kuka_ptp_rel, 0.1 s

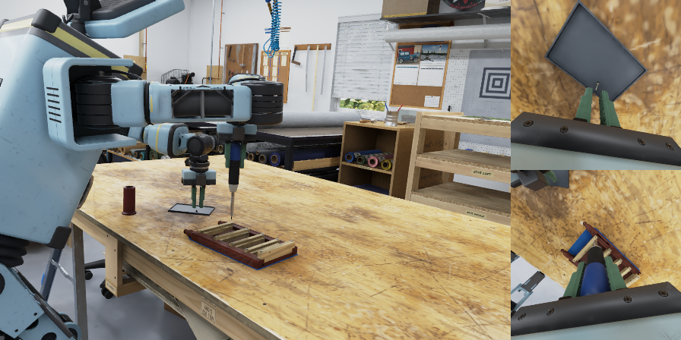R joints 119 35 -90 100 -87 92 5, 506 -151 217, 0 0 -100, 87 -49 0, 32. L joints 93 17 -84 80 69 -86 -50, 528 62 36, 0 1 -100, 92 -39 0, 14. Torso joints 422. Base. Camera -310 -1119 447, 67 72 -19, 74 -67 6

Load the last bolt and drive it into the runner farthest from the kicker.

R: GRIP(0.1)
L: PTP_REL {A1 -0.13, A2 0.21, A3 -0.02, A4 0.00, A5 -0.07, A6 0.15, A7 -0.18}
L: GRIP(14.1)
